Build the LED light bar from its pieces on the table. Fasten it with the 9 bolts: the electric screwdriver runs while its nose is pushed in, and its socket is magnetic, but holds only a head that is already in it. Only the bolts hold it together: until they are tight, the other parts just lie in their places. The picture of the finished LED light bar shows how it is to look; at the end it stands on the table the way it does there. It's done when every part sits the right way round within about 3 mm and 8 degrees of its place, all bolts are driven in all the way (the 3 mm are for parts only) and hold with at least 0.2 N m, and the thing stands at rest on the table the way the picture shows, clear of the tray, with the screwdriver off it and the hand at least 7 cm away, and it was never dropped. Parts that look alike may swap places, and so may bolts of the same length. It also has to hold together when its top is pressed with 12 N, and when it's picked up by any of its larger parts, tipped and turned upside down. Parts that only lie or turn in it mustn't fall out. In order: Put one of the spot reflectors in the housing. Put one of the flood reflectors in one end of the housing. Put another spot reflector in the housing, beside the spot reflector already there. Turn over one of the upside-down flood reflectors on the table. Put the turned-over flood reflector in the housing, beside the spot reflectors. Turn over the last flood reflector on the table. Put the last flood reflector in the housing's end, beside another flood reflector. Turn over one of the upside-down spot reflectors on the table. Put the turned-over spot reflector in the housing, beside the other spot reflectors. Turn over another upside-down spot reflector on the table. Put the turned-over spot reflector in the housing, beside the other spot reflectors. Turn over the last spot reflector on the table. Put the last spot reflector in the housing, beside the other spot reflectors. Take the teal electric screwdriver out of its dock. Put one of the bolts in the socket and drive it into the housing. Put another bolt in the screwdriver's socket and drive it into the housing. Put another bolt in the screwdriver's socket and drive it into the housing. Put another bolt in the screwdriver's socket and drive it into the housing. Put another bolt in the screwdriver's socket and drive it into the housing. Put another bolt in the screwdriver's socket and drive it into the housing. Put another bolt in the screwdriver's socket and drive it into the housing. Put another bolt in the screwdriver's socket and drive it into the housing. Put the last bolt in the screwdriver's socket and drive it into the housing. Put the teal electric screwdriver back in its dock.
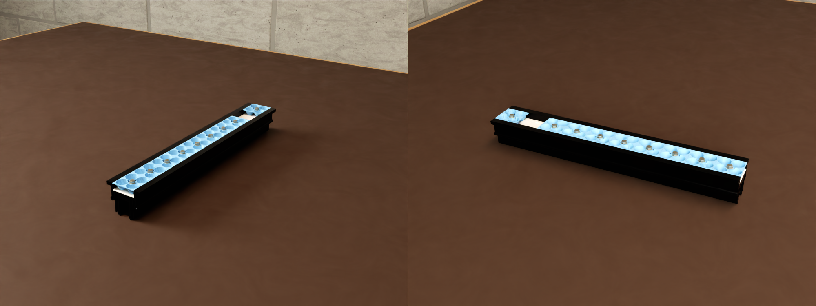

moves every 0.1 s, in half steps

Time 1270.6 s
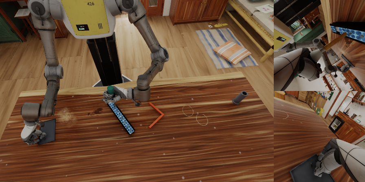C556 R351717308511599498429507430000t518539622i519562623m507547580r489543571e356681413 L449672346420503440560496420000t522436616i522459573m506460572r490463566e537671436

R504502507i500500501
R504502507
R504502507 Lm499490491r499492493
R504502507
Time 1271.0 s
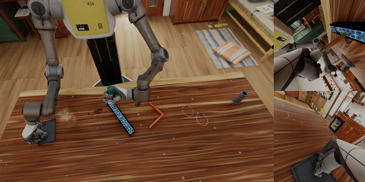C556 R352717309511599498429507430000t518539622i519561624m507547580r489543571e356682414 L449672346420503440560496420000t522436616i522459573m506460572r490463566e537671436

hold
Rt500502500i500498500 Li500494489
Rt501504500i501495500
Lm500490492
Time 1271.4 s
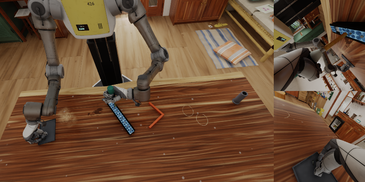C556 R352717309511599498429507430000t518541622i519560624m507547580r489543571e356682414 L449672346420503440560496420000t522436616i522459573m506460572r490463566e537671436

R501500502t501504501i501495500
Rt500501500i500499499
Rt500504499i500496498m500500498r500500498
R499500503t500504498i500496498m500500496r500500497
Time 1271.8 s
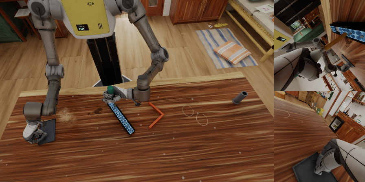C556 R353718309511599498429507430000t518544623i520556623m507547580r489543571e356682414 L449672346420503440560496420000t522436616i522459573m506460573r490463566e537671436

R498500501r500500497
Rm500500497r500500497
Rm500500497r500500497 Lr499493493
R499502503m500500497r500500497
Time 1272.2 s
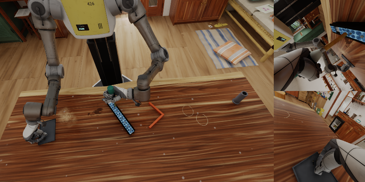C556 R352718309511599498429507430000t518543622i520556624m507547575r489543567e356682414 L449672346420503440560496420000t522436616i522459573m506460573r490463566e537671436

Rm500500497r500501497
Rm500501498
Rr500501499
Rt500504499r500501499
Re568504495
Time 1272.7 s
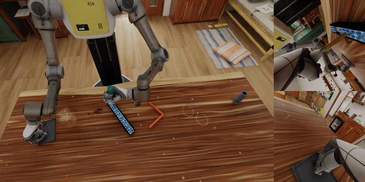C556 R352718309511599498429507430000t518543622i520556623m507548572r489545564e356682414 L449672346420503440560496420000t522436616i522459573m506460573r490463566e537671436

L499496503
Rt500504498
R499496503t500504498
R499492503t500504498e488498495
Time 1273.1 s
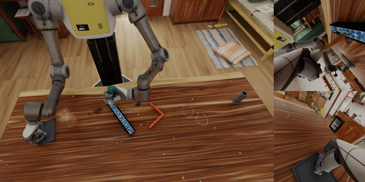C556 R352718309511599498429507430000t519544622i520556623m507548572r489545563e365682414 L449672346420503440560496420000t522436616i522459573m506460573r490463566e537671436

R501486502t500504499e479496494
R501484502t500504499
R499488503t500504499e487496493
Rt500504498
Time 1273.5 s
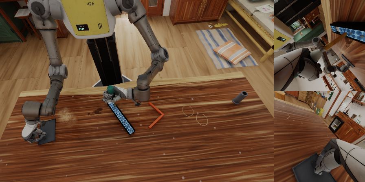C556 R352715309511599498429507430000t519544622i520555623m507548572r489545563e361682414 L449672346420503440560496420000t522436616i522459573m506460573r490463566e537671436

Rt500504498
Rt500504498
Rt500504498
Rt500504498 Lr499492493
Rt500504498
Rt500504499
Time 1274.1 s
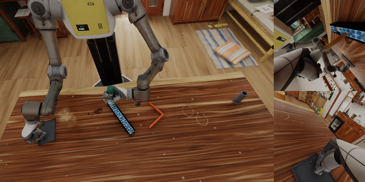C556 R352715309511599499429507430000t519544622i520555623m507548572r489545563e361682414 L449672346420503440560496420000t522436616i522459573m506460573r490463566e537671436

Rt500504499
Rt500504498
Rt500504498
Rt499504498
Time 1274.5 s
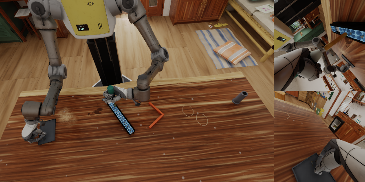C556 R352715309511599499429507430000t519544622i520555623m507548572r489545563e361682414 L449672346420503440560496420000t522436616i522459573m506460573r490463566e537671436

Rt499504498
Rt499504498
Rt499504498 Lr500492493
Rt499504498
Rt499504498
Rt499504498
Rt499504498
Rt499504498
Rt499504499
Rt499504499
Rt499504498
Rt499504498 Lr499492493
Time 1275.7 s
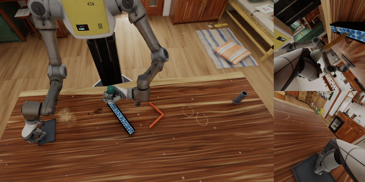C556 R352715309511599499429507430000t519544623i520555624m507548572r489545563e361682414 L449672346420503440560496420000t522436616i522459573m506460573r490463566e537671436

Rt499504498
Rt499504498
Rt499504498
Rt499504498
Rt499504498
Rt499504498
Rt499504498
Rt499504498
Rt499504498
R501496502t499504498
R504494505497500499500t499504498e490500503
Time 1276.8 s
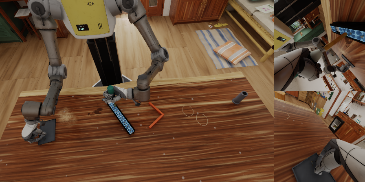C556 R353715309511599498429507430000t519544622i520555623m507548572r489545563e361682414 L449672346420503440560496420000t522436616i522459573m506460573r490463566e537671436

R507492508494498495500t499504498
R509490514491496490500t499504498e479506521
R514486519488494487500t499504498e476510529 Lm501490491
R518484524488494487500t499504498e469510535
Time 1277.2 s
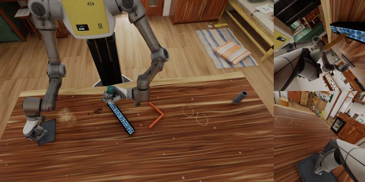C556 R355713312518598492432506427000t519544622i520555623m507548572r489545563e357684418 L449672346420503440560496420000t522436616i522459573m506460572r490463566e537671436

R518486524487494485500t499504498e469510535
R519486521487492485500t499504498
R515486522487494485500t499504498e486508536
R515486522487494485500t499504498e480506536 Lm500490492
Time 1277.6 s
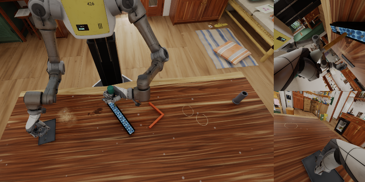C556 R360710316528595484436506424000t519544622i520555623m507548572r489545563e352686426 L449672346420503440560496420000t522436616i522459573m507460572r490463566e537671436

R515488522487492485500t499504498
R517488522486492483500t499504498e488508535
R519488521486494483500t499504498e482504535
R519488521488494483500t499504498 Lm499490491
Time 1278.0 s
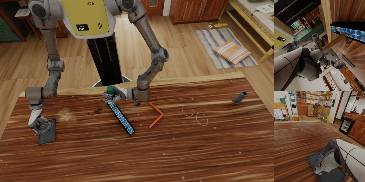C556 R364708320539589477440505420000t519544622i520555623m507548572r489545563e349687435 L449672346420503440560496420000t522436616i522459573m506460572r490463566e537671436

R517486522488494483500t499504498
R517486522489494485500t499504498
R519484521489492485500t499504498
R521486521488492483500t499504498 Lm500490492
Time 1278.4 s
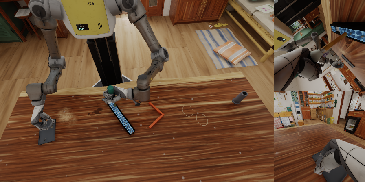C556 R369704324550582472445505417000t519544622i520555623m507548572r489545563e348688442 L449672346420503440560496420000t522436616i522459573m506460572r490463566e537671436

R519488521488492483500t499504498
R519488521488494483500t499504498
R517486522488494483500t499504498
R519484519488494483500t499504498
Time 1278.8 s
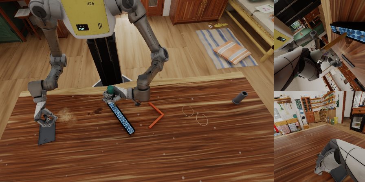C556 R373702328561573468449504414000t519544622i520555623m507548572r489545563e348689449 L449672346420503440560496420000t522436616i522459573m506460572r490463566e537671436

R517484520490492482500t499504498
R517486520491492484500t499504498
R515488520491494484500t499504498
R517486520490494482500t499504498
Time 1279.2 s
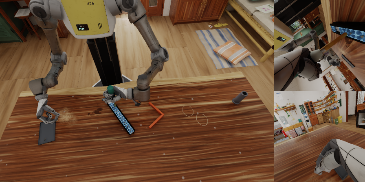C556 R378698331570563467454504411000t519544622i520555623m507548572r489545563e347689455 L449672346420503440560496420000t522436616i522459573m506460572r490463566e537671436

R517488520490492482500t499504498
R519488519490492482500t499504498
R517488522492492482500t499504498
R517488522492494482500t499504498
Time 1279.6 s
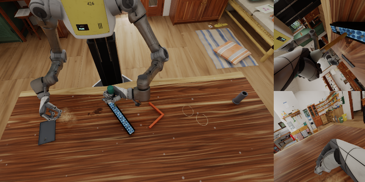C556 R382696335580551467460504409000t519544622i520555623m507548572r489545563e345689460 L449672346420503440560496420000t522436616i522459573m506460572r490463566e537671436

R517490520492494482500t499504498
R519490519492492482500t499504498
R517490520492492482500t499504498
R517490520492492482500t499504498
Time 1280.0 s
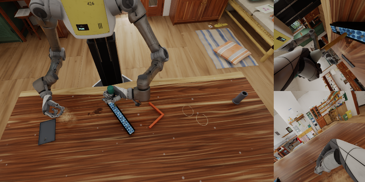C556 R386693339587538469465504407000t519544622i520555623m507548572r489545563e342687465 L449672346420503440560496420000t522436616i522459573m506460572r490463566e537671436

R519488519492494482500t499504498 L499494503
R519486519492494482500t499504498 L497482503
R517488522494492481500t499504498 L495462504e512488490
R517488520494492481500t499504498 L487436504
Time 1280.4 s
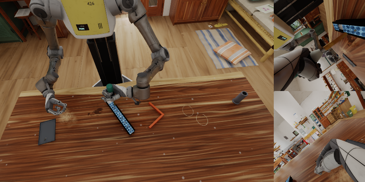C556 R390691343592527471469503405000t519544622i520555623m507548572r489545563e338686468 L448669346420503439560496420000t522436616i522459573m506460572r490463566e538670435

R519488519494492481500t499504498 L478418505
R519488519492492482500t499504498 L470412503e510476465
R519490519494492481500t499504498 L458414501500502500500
R518490517494492481500t499504498 L441420500
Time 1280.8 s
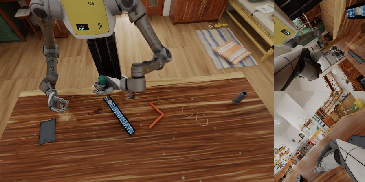C556 R395687347596511476475503403000t519544622i520555623m507548572r489545563e330683469 L440650346420504440560496420000t522436616i522459573m506460572r490463566e539665428

R520488517494492481500t499504498 L429428501500504500500
R521488519496492480500t499504498e452480480 L422432504e474482439
R521488519496492480500t499504498 L418438505500502500500
R521488519496492482500t499504498 L414454506500502500500
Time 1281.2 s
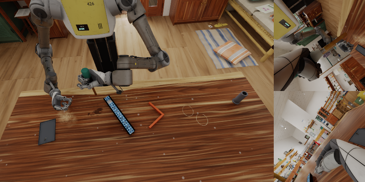C556 R399685350598496481481502402000t519544622i520555623m507548572r489545563e320679465 L424637346419503442558496419000t522436616i522459573m506460572r490463566e534662416

R520488517496492482500t499504498 L409470506500504500500r499492494
R521486519496492482500t499504498 L405488505
R521486521496492480500t498504498i500498499 L404498503502504499500m501490492
R521488519496492482500t498504498 L408504502
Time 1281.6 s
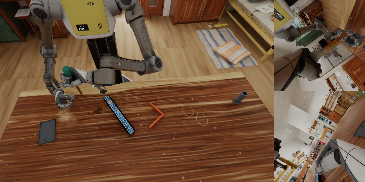C556 R403682354597482486486502401000t519544622i520555623m507548572r489545563e327682468 L403635347417503444556496417000t522436616i522459573m506460573r490463566e522662406

R517490515497494484500t498504498 L423510501
R514490512498494488500t499504498 L450522501499500498500
R509492510498496492500t499504498 L476528503
Rt499504498 L495524504
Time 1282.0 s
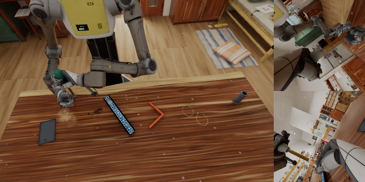C556 R406680356596475489489501401000t519544622i520555623m507548572r489545563e335685470 L394639347417503444555496417000t522436616i522459573m506460573r490463566e513663404

Rt498504498 L501516504m500490491
Rt498504498
Rt498504498 Lr499493493
Rt498504498 Lm499490492
Rt498504498
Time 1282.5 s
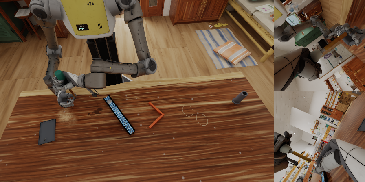C556 R406680356596475489489501401000t519544622i520555623m507548572r489545563e335685470 L394641347417503444556496417000t522436616i522459573m506460572r490463566e513664405

Rt498504498
Rt498504498
Rt498504498
Rt498504498
Rt498504498
Rt498504498
Rt498504498
Rt498504498 Lr500492493
Rt498504498
Rt498504498
Rt498504498
Rt498504498 Lm500490491
Rt498504498
Rt498504498
Rt498504498
Rt498504498
Rt498504498
Rt498504498
Rt498504498
Rt498504498
Rt498504498
Rt498504498
Rt498504498 Lm501490492r499492493
Rt498504498
Rt498504498
Rt498504498 Lm500490492
Rt498504498
Rt498504498
Rt498504498
Rt498504498
Rt498504498
Rt498504498 Lm499490492
Rt498504498
Rt498504498
Rt498504498
Rt498504498
Rt498504498
Rt498504498
Rt498504498
Rt498504498 Lm500490492
Rt498504498
Rt498504498
Rt498504498
Rt498504498
Rt498504498
Rt498504498
Rt498504498
Rt498504498
Rt498504498
Rt498504498
Rt498504498 Li501494490
Rt498504498
Rt498504498
Rt498504498 L501498502500502500500
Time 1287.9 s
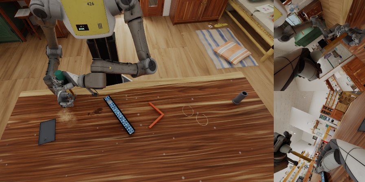C556 R406680356596475489489501401000t519544622i520555623m507548572r489545563e335685470 L394641347417503444555496417000t522436616i522459573m506460572r490463566e513664405

Rt498504498 L497498503500506500500
R501496502t498504498 L493500504502510499500
R500494500t498504498 L491502505501514497500m501490491
R501494502t498504498 L489502506500514500500
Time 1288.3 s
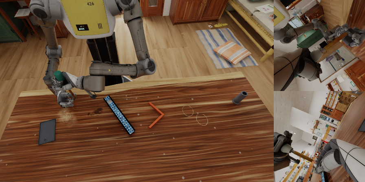C556 R406680356596475489489501401000t519544622i520555623m507548572r489545563e335685470 L392642347413503451549496413000t522436615i522459573m506460572r490463566e511663403

R501494502t498504498 L489500506500512500500
R501494504t498504498 L494498506499508498500
Rt498504498 Lm500490492r499492494
Rt498504498
R503498501t498504498 L503498501502500499500
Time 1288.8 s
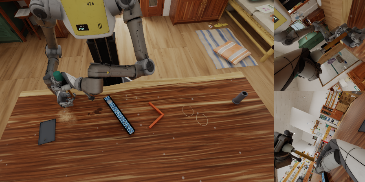C556 R405679356596475489489501401000t519544622i520555623m507548572r489545563e334685470 L390642348411503455545495411000t522436615i522459573m506460572r490463566e509662401

Rt498504498 Lm499490492
Rt498504498 Li500494489
Rt498504498
Rt498504498
Rt498504498
Rt498504498
Rt498504498
Rt498504498
Rt498504498 Lr499493493
Rt498504498 Lm500490491
Rt498504498
Rt498504498
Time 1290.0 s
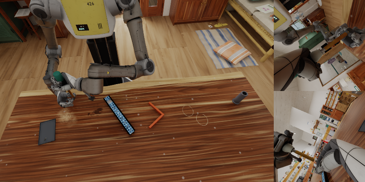C556 R406679356596475489489501401000t519544622i520555623m507548572r489545563e334685470 L391642348411503455545496411000t522436616i522459573m506460572r490463566e509662401

Rt498504498
Rt498504498
Rt498504498 Lr500492493
Rt498504498
Rt498504498
Rt498504498
Rt498504498
Rt498504498
Rt498504498
Rt498504498
Rt498504498
Rt498504498
Rt498504498
Rt498504498 Lm500490492
Rt498504498
Rt498504498
Rt498504498
Rt498504498
Rt498504498
Rt498504498
Rt498504498
Rt498504498
Rt498504498
Rt498504498 Lr499492493
Rt498504498
Rt498504498
Rt498504498
Rt498504498
Rt498504498
Rt498504498
Rt498504498
Rt498504498
Rt498504498
Rt498504498
Rt498504498
Rt498504498
Rt498504498
Rt498504498
Rt498504498
Rt498504498
Rt498504498
R501496504t498504498
R501492504t498504498
R501490504t498504498
R503492501t498504498
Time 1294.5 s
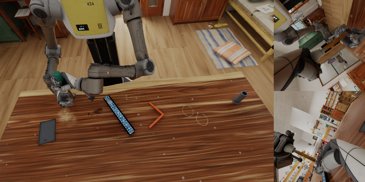C556 R406678356596475489489501401000t519544622i520555623m507548572r489545563e334684470 L391642348411503455545496411000t522436616i522459573m506460572r490463566e509662401

R503494501t498504498
Rt498504498
R501496502500498500500t498504498
R503498501500494500500t498504498
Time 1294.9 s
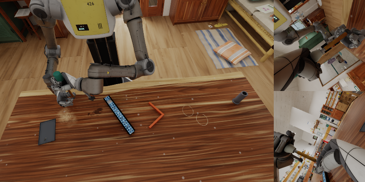C556 R406677356596475491491501400000t519544622i520555623m507548572r489545563e333684469 L391642348411503455545496411000t522436616i522459573m506460572r490463566e509662401

R502498499t498504498
R503496501t498504499
R503496503500506500500t498504499
R504496505500510500500t498504498
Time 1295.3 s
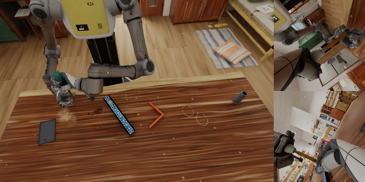C556 R406677356596475489489502401000t519544622i520555623m507548572r489545563e333684469 L391642348411503455545496411000t522436616i522459573m506460572r490463566e509662401

R501496504500508500500t499504498 Li501493490
Rt499504498
R501496502500498500500t499504498
R501496502500496500500t499504498
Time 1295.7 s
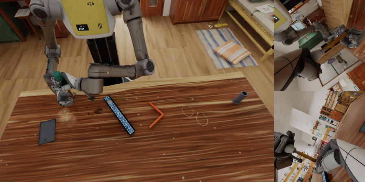C556 R406677356596475488488502401000t519544622i520555623m507548572r489545563e333684470 L391642348411503455545496411000t522436615i522459573m506460572r490463566e509662401

Rt499504498
Rt499504498
R503502503t499504498 L501498504
R503508503t499504498
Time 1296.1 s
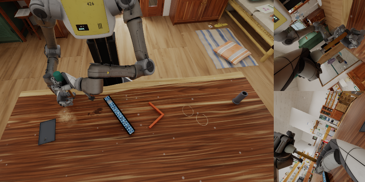C556 R406677356596475489489502401000t519544622i520555623m507548572r489545563e333684470 L391642348411503455545496411000t522436615i522459573m506460572r490463566e509662401

R501514502t499504498 Li500494490
R499516503t499504498
R501512502t499504498
Rt498504499
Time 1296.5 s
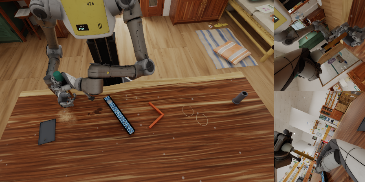C556 R406680356596475489489502401000t519545621i520555623m507548572r489545563e336685471 L390642348411503455545496411000t522436616i522459573m506460572r490463566e509662401

hold
R501498502
Ri501497498
hold
hold
Ri500497499
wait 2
Rt500503499
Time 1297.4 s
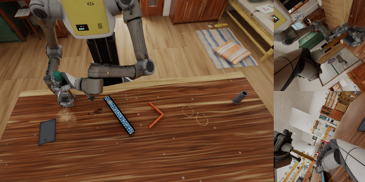C556 R406680356596475489489502401000t519545622i520555623m507548572r489545563e336685470 L390642348411503455545496411000t522436616i522459573m506460572r490463566e509662401

Rt500503499
Rt500503499
Rt500503499
Rt500503499
Rt500503499
Rt500503499
Rt500503499
Rt500503499
Rt500503499
Rt500503499
Rt500503499
Rt500503499
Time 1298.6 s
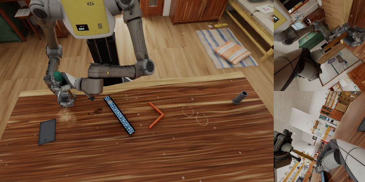C556 R406680356596475489489502401000t519545622i520555623m507548572r489545563e336685470 L390642348411503455545496411000t522436616i522459573m506460572r490463566e509662401

Rt500503499
Rt500503499
Rt500503499
Rt500503499i501496498
Rt500503499
Rt500503499
Rt500503499
Rt500503499
Rt500503499
Rt500503499r500500501
Rt500503499
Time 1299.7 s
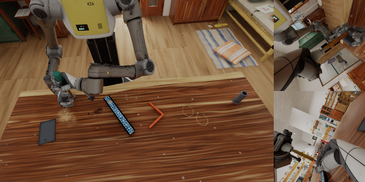C556 R406680356596475489489502401000t519545622i520555623m507548572r489545564e336685470 L390642348411503455545496411000t522436616i522459573m506460572r490463566e509662401

Rt500503499
Rt500503499
Rt500503499
Rt500503499
Rt500503499
Rt500503499
Rt500503499
Rt500503499
Rt500503499
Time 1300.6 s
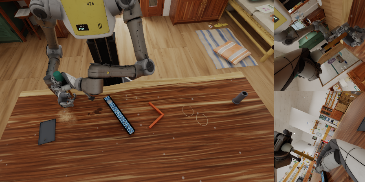C556 R406680356596475489489502401000t519545622i520555623m507548572r489545564e336685470 L390642348411503455545496411000t522436616i522459573m506460572r490463566e509662401

Rt500503499 Li501494489
Rt500503499
Rt500503499
Rt500503499
Rt500503499
Rt500503499
Rt500503499
Rt500503499
Rt500503499
Rt500503499 Li500494489
Rt500503499
Rt500503499
Rt500503499
Rt500503499 Lr500492494
Rt500503499
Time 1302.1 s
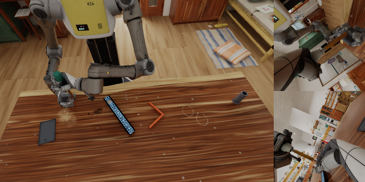C556 R406680356596475489489502401000t519545622i520555623m507548572r489545564e336685470 L390642348411503455545496411000t522436616i522459573m506460572r490463566e509662401

Rt500503499
Rt500503499
Rt500503499
Rt500503499 Lr499492493
Rt500503499
Rt500503499
Rt500503499
Rt500503499
Rt500503499 L507494502e508494498
Rt500503499 L516488503
Rt500503499 L537486505
